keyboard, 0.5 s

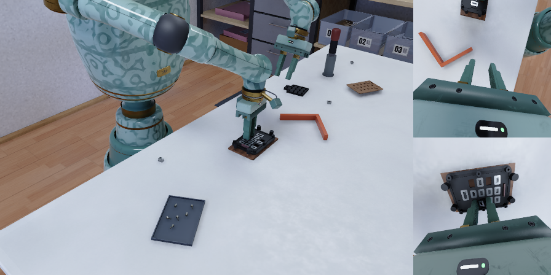R 131 655 1006, -4 100 -6, -54 -8 -84, 19. L 258 546 1204, -29 90 -32, -75 0 67, 32. Base. Camera 1446, 0 55 83, 100 0 0

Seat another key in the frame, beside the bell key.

R> d1 f3
